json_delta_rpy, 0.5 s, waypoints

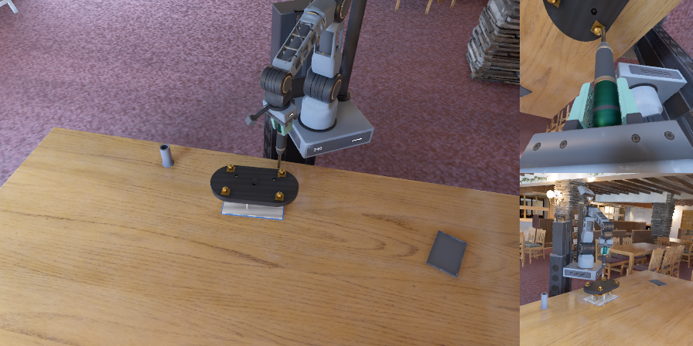R 269 -246 316, -8 19 -98, -93 -36 0, 30. Base. Camera 1112 -624 1088, -64 23 -73, 33 94 1

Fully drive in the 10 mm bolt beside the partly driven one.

{"arm": {"position": {"x": -0.9, "y": 2.8, "z": -14.6}, "grip": 0.00}}
